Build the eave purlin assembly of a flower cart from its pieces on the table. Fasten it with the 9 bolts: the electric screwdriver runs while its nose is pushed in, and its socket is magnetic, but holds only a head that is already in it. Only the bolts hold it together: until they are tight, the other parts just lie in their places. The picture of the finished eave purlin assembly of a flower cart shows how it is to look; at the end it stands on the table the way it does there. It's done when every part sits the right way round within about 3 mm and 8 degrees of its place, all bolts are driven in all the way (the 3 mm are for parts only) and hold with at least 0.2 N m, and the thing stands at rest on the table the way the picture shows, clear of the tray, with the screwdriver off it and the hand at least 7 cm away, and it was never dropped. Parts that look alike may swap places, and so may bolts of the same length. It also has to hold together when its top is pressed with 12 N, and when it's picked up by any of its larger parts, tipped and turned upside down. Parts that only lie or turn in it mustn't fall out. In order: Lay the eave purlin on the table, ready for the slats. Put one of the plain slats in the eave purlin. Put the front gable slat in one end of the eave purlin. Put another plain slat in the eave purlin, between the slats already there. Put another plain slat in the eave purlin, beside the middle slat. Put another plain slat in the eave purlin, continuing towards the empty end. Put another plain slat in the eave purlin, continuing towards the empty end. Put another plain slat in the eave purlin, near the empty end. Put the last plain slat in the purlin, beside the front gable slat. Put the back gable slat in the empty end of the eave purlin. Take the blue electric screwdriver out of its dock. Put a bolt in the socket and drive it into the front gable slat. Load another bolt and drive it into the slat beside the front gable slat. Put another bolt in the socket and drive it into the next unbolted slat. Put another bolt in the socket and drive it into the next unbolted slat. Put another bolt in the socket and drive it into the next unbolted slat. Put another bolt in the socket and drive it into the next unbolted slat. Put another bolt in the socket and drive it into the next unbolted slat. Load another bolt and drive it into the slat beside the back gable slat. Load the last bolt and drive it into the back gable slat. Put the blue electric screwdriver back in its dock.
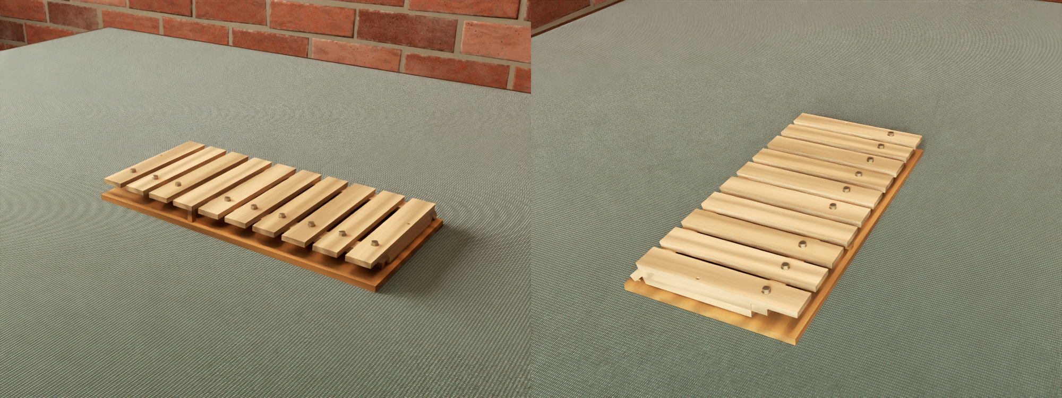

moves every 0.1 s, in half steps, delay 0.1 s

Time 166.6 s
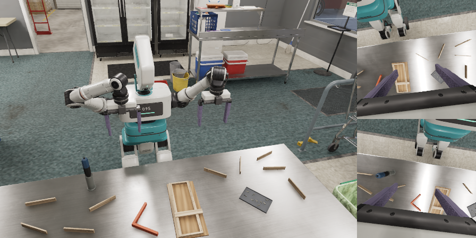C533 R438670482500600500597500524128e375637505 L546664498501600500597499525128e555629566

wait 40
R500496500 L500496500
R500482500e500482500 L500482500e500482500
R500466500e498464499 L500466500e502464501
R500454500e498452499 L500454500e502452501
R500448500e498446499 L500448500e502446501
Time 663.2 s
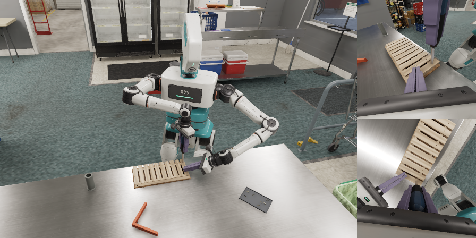C533 R512723514500600499445500583031e439644530 L514745497422557524529499596002e629678515

R500508500
hold
hold
hold
hold
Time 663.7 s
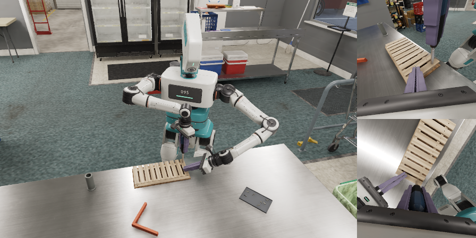C533 R512724514500600500444500583031e439644530 L514745497422557524529499596002e629678515

hold
hold
hold
hold
hold
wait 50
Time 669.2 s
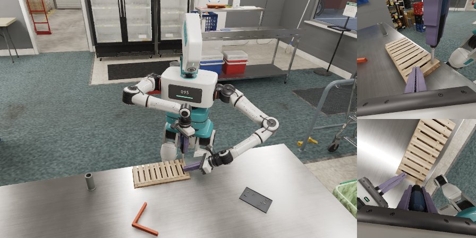C533 R512724514500600499445500583031e439644530 L514745497422557524529499596002e629678515

hold
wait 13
R500506500
R500502500
R500494500
R500486500
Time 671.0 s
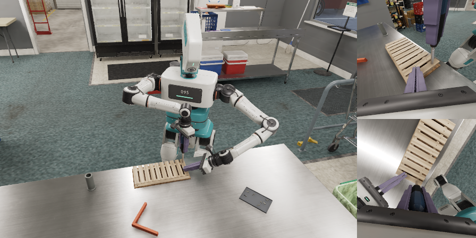C533 R512723514500600499445500583031e439644530 L514745497422557524529499596002e629678515

R498478498
R497468496 L504506500
R490464487 L504502500
R479460475 L504498499
R467454460 L508488499
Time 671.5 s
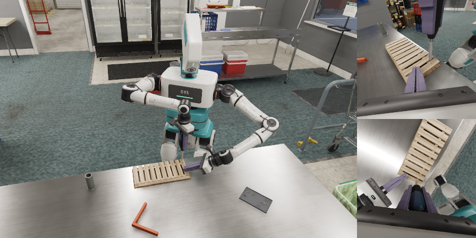C533 R510716512500600500445500583031e438641531 L514745497422558524529499596002e629678515

R456452446 L510474497
R445454437 L507462491502500502500
R440458430 L498456486501500504500
R439464426 L479456475503500508500
R437468424 L460462465504502515500
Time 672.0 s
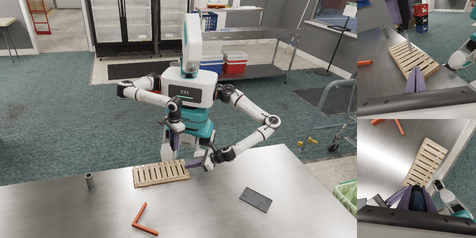C533 R497704496501600500445500583031e432638534 L515737495421556524528499596002e631675516

R437470422 L439474454506502519500
R439472422 L424484446507500523500
R441480426 L417492441507498525500
R442490430 L417498439507498525500
R451502442 L417504439507498525500
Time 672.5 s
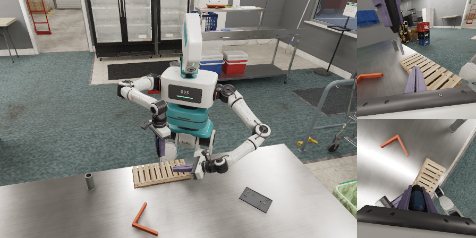C533 R479697475500600500445500583031e432638534 L496731481412538528530498595002e616684508

R461512453 L417512439505498523500
R478516469 L422518444506498521500
R490514483 L429520453506496519500
R497512494 L444520467504496515500
R500508500 L458518479501498510500
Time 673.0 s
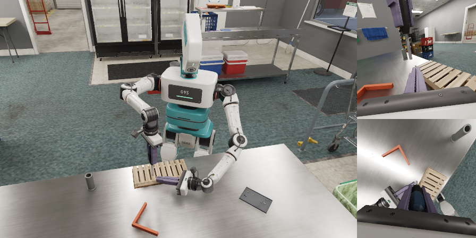C533 R472701465500600500445500583031e436640532 L475735466406516530530498595002e586698503

L473512489
R500500500 L484504498500500502500
L494500501
L498500500
hold
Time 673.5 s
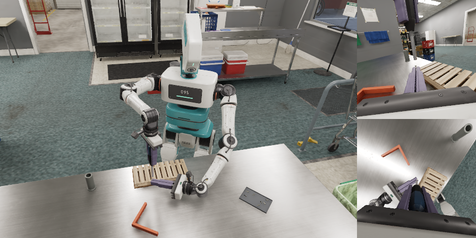C533 R472702465500600499445500583031e436641532 L470737465405513530530499595002e572699504

L500500500
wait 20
R498500500
R496506500
R494512499
R494514499
R496514500
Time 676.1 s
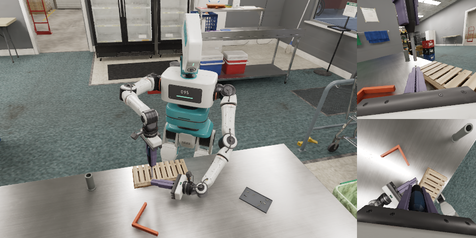C533 R471703465500600500445500583031e435642532 L470737465405513530530499595002e572699504

R498514500
R498512500
R500508500
hold
R500500502
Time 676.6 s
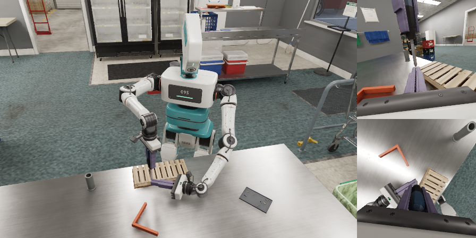C533 R470707465500600499445500583031e434644531 L470737465405513530530499595002e572699504

L500498500
hold
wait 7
R500500500
hold
R500502500
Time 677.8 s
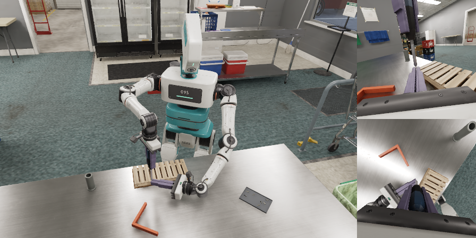C533 R470707465500600499445501583031e434644532 L470737465405513530530499595002e572699504

R500506500
R500508500
R500508502
R500510502
R500510500
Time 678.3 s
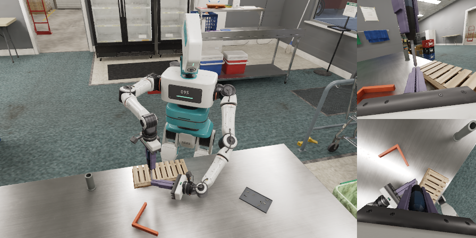C533 R470708465500600499445501583031e434644531 L470737465405514529530499595002e572699504

R500512500
R500512500
R500512502
R500508502
R500502502
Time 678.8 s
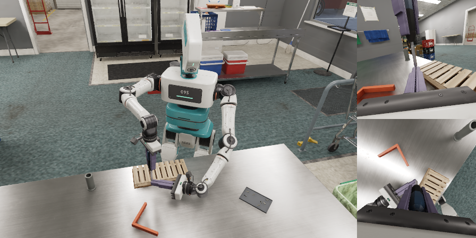C533 R470709465500600499445500583031e434645531 L470737465405514529530499595001e572699504

R500496500
R500496500
hold
hold
hold
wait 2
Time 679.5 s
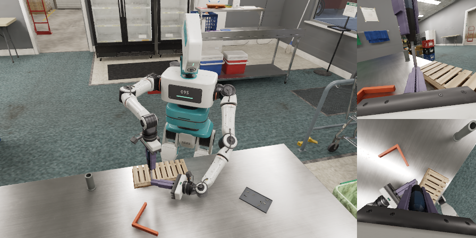C533 R470708465500600499445500583031e434644531 L470737464405513530530499595002e572699504

hold
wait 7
L500498500500498500515
L500498500500498500507
hold
hold
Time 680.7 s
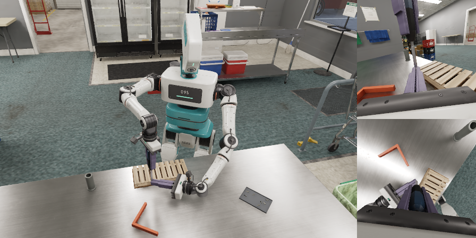C533 R470709465500600499445500583031e434644531 L470737465405514529529499596002e573699504

hold
hold
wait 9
R500498500
R500494500
R500488500
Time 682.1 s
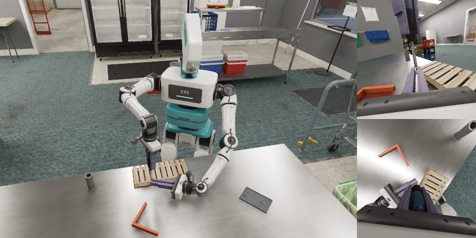C533 R470709465500600500445500583031e434645531 L470737464405513529529499596007e573699504

R500480500
R500476500
R500480502
R502486502
hold
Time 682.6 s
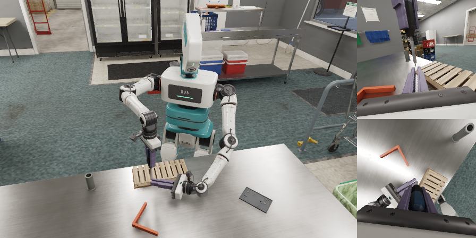C533 R470705465500600499445500583031e435643532 L470737464405513529529499596007e573699504

R500496500
hold
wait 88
R502496502 L502500500
R505494507 L508500499
R512492518 L517500496
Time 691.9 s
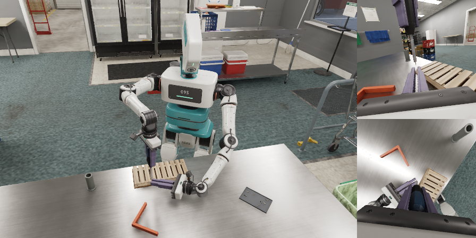C533 R470704465500600499445500583031e435642532 L470737464405513529529499596007e573699504

R522492531 L525494493502500500500
R533490546 L533486490504500499500
R545492562 L541480491509498493500
R553498575 L547478492518494486500e570476490
R557504580 L555480495531490478500
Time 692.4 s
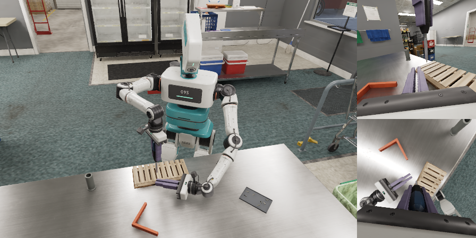C533 R478702475500600499445501583031e430640534 L478734463405514529528495596007e581698503

R557508580 L559482497540488471500
R557514580 L565486498547486463500
R557518580 L568490500551484462500
R555522575 L572494501553482460500
R552526571 L572498501553478460500
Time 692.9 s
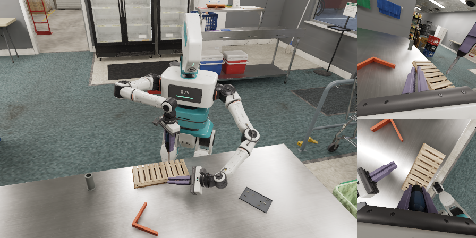C533 R494706497500600499445501583031e428639535 L495730462409532525508453588007e602686501

R543532558 L573500499551474462500
R533532544 L571504499549472464500
R521530529 L571508499547468463500e541446509
R510526515e506504497 L573510499545464463500
R503520506 L575508497543460463500
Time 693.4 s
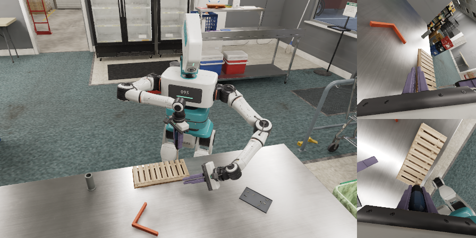C533 R504713511500600499445501583031e432641533 L513730462416550523471424558007e615671503

R502514502 L577506499543460463505
R500510500 L575508499543460465500
R500506500 L573508499543460465500
L575508499539456464500
L577506499536452466500
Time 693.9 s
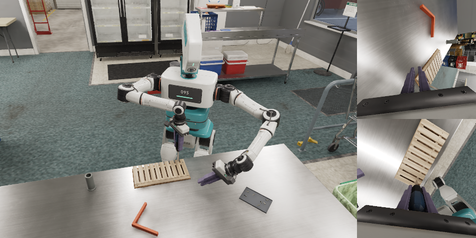C533 R505719513500600500445500583031e432643533 L535732461431570517429429502012e624660507

L575506499532450468500
L575506497528448469500
L575506497526446469500
L575506497528444469503
L575506499526444469500
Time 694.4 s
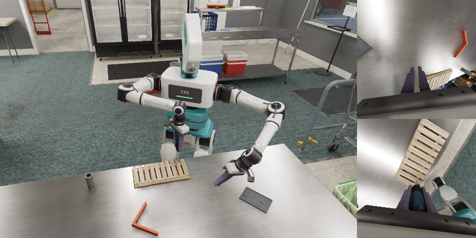C533 R505719513500600500445500583031e432643533 L556734461447584510425459447012e630652513

L577508499524444469500
L577508499522442468500e512502514
L575510499518442470503
L573514497513440473494
L573516497509438475500e518506518
